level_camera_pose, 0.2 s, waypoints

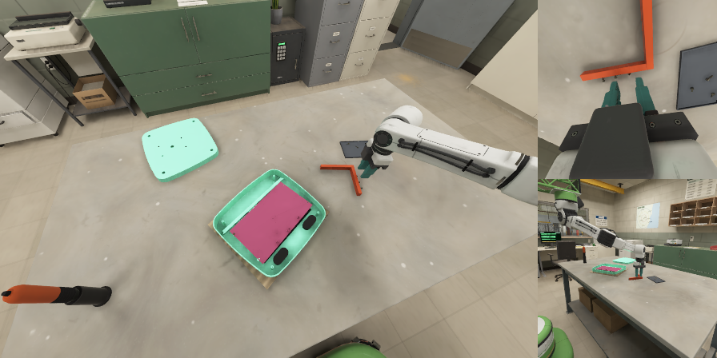R 358 555 409, -3 100 0, 2 0 100, 30. Base. Head -20 56. Camera 1361, 0 83 56, 100 0 0
R590639352497600500502500600030 B500500500 E500500

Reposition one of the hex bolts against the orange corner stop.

R590641353497600500502500600020
